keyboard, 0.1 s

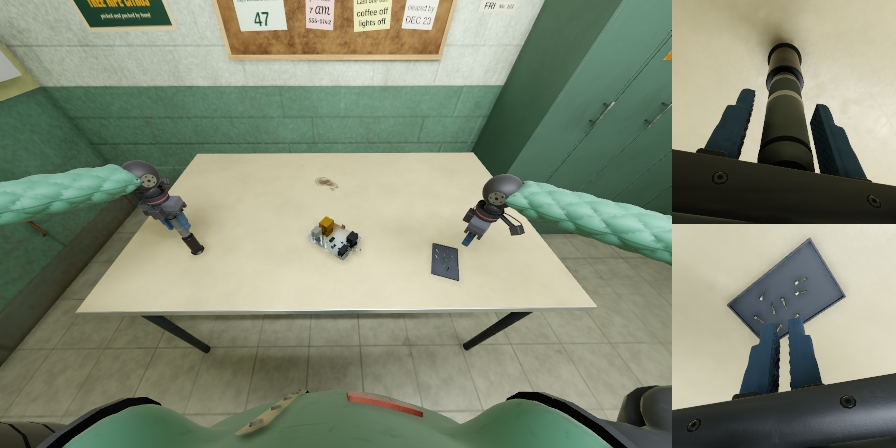R 433 583 457, -1 100 0, -67 0 -74, 10. L -551 585 524, 0 100 0, 100 0 1, 48. Base. Head -1 47. Camera 732, 0 74 67, 100 0 0

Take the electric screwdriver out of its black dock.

L> f1
